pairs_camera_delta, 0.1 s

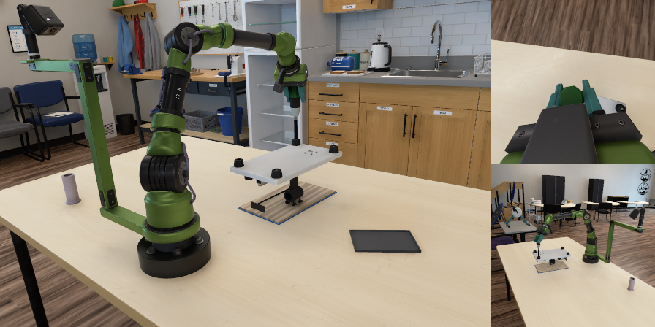R 164 -216 1245, 26 55 80, 94 6 -35, 36. Camera 1258, -6 -95 -32

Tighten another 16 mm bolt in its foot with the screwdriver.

position x=+2 y=-1 z=-2 rotation rx=+0.5 ry=+8.5 rz=+2.8 grip=-10
